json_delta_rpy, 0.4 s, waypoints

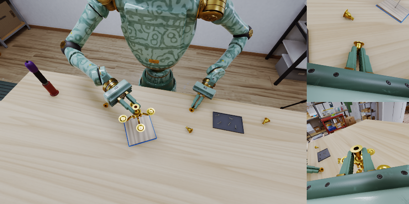R 536 2 192, 49 85 -17, 87 -50 1, 21. L 354 264 20, 76 -37 -54, -44 -90 0, 8. Base. Camera 830 136 690, -56 -11 -82, -21 98 0

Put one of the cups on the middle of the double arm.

{"right": {"position": {"x": 0.3, "y": -0.2, "z": -1.4}, "grip": 0.17}, "left": {"position": {"x": -0.4, "y": 0.2, "z": -0.4}, "grip": 0.06}}
